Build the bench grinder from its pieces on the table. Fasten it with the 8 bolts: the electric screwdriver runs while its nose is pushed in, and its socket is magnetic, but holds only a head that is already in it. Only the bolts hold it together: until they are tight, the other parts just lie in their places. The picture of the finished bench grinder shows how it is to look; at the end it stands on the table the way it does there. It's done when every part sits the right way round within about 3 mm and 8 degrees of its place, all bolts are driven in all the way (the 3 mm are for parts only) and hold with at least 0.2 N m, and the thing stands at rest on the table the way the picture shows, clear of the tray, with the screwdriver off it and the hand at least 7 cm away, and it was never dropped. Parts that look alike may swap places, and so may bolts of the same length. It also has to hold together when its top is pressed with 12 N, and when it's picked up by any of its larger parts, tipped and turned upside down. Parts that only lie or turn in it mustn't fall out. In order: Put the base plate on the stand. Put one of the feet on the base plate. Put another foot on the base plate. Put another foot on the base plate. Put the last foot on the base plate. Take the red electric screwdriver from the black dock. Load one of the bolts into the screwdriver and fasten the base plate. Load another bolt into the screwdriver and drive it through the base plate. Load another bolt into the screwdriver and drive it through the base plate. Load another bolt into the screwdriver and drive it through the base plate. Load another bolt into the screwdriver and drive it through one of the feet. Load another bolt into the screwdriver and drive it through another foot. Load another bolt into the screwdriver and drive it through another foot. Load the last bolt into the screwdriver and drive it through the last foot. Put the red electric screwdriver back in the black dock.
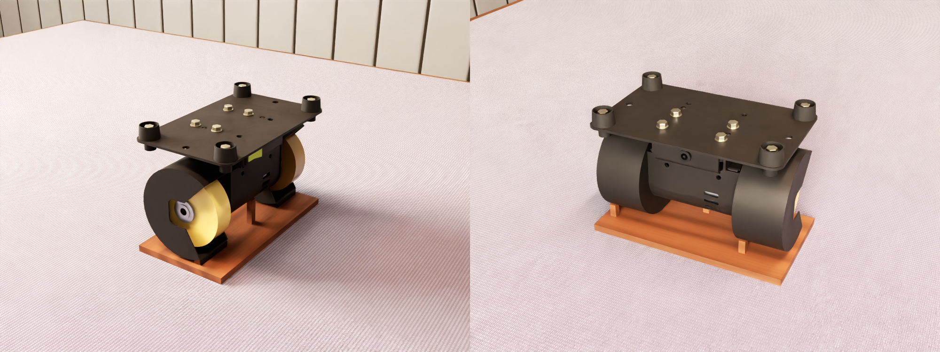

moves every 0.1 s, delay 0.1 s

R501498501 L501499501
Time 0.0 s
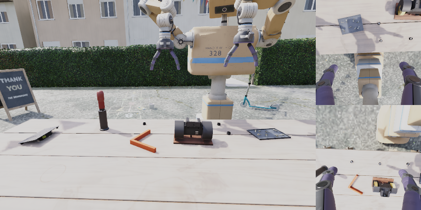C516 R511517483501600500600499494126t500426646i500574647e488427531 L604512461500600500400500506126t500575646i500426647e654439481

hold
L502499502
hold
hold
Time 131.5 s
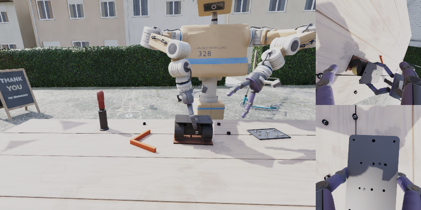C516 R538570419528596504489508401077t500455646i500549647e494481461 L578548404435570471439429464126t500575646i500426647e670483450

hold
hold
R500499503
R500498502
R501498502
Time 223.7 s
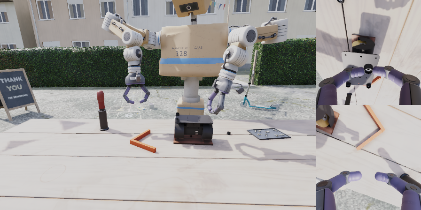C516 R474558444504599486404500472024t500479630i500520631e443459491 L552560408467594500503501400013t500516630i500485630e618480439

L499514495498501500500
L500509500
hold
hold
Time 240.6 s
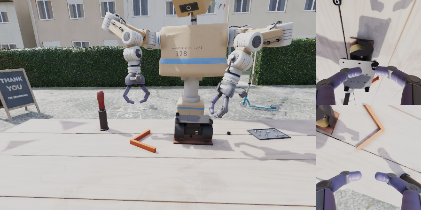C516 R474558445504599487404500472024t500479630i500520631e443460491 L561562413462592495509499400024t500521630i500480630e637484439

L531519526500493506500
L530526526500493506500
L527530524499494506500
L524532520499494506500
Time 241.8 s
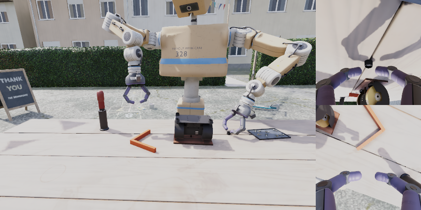C516 R474557444504599487404500472024t500479630i500520631e443460491 L583589430449585485528500404024t500521630i500480630e664502455

hold
L500499501
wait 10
L500500501
L500502500
L500505500
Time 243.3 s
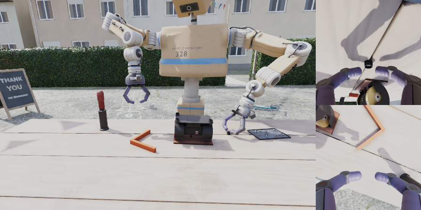C516 R474557444504599486404500472024t500479630i500520631e443460491 L583590429449585485528500404024t500521630i500480630e664502455

L500506501
L500504502
L500501501
hold
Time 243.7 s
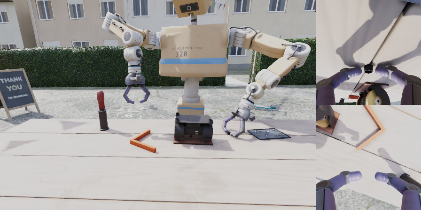C516 R474557444504599486404500472024t500479630i500520631e443460491 L583592429449585485528500404024t500521630i500480630e663504455

Lt500496500i500502500
Lt500494500i500505500
hold
Li500505500
Lt500498500i500505500
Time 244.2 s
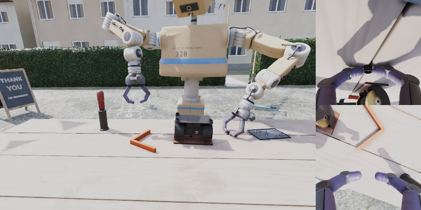C516 R474557444504599487404500472024t500479630i500520631e443460491 L583592429449585485528500404014t500515630i500484630e663504455

Lt500502500i500501500
Li500501499
Lt500499499i500502499
hold
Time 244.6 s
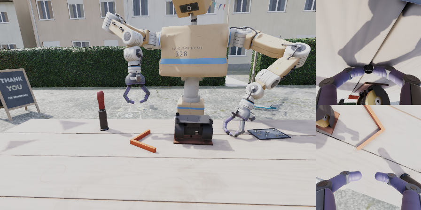C516 R474557444504599487404500472024t500479630i500520631e443460491 L583592429449585485528500404015t500517630i500485630e663504455

Lt500498500
Lt500499500
Li500502499
hold
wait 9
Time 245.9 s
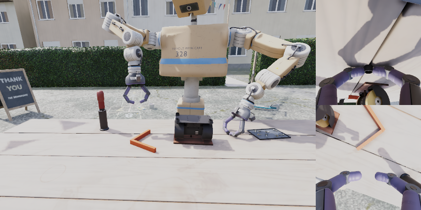C516 R474557444504599486404500472024t500479630i500520631e443460491 L583592429449585485528500404013t500516630i500486630e663504455

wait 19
L499497501
L499494502
L498486501500503500500
L496478500500508500500
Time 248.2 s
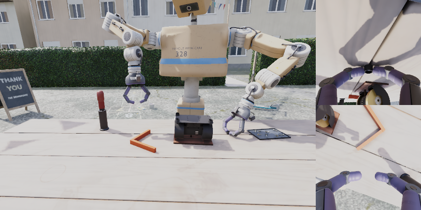C516 R474557444504599487404500472024t500479630i500520631e443460491 L582591430449585486527500404013t500516630i500486630e664502454

L491470498500513501500
L485463497500518501500
L478460495500522500500
L473462493501523500500
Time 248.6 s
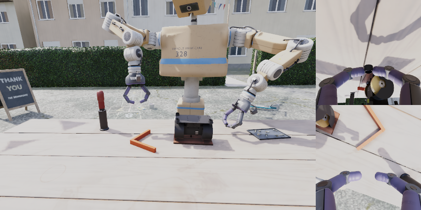C516 R474557444504599486404500472024t500479630i500520631e443460491 L577577428446584497505500400013t500516630i500486630e660494449

L469466493501524500500
L467469494500524500500
L468478496500522500500i500502500
L470489497500519500500
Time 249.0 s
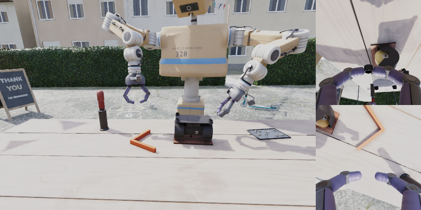C516 R474558444504599487404500472024t500479630i500520631e443460491 L564564426448584516470500404013t500516630i500486630e642486441

L477498499500515500500
L487504501500509500500
L494505502499504500500
L498505502
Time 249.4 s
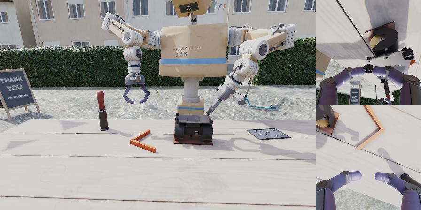C516 R474558444504599486404500472024t500479630i500520631e443460491 L556564425453584526452501412013t500516630i500486631e630485439

hold
hold
hold
hold
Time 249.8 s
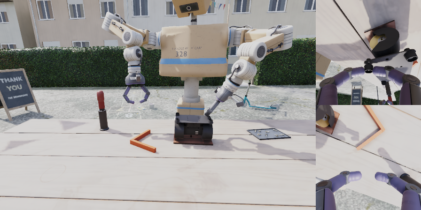C516 R474558444504599486404500472024t500479630i500520631e443460491 L555565425453584526452500412013t500516630i500486631e630486439

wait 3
Li500503499
hold
hold
Li500502499
Lt500498499
hold
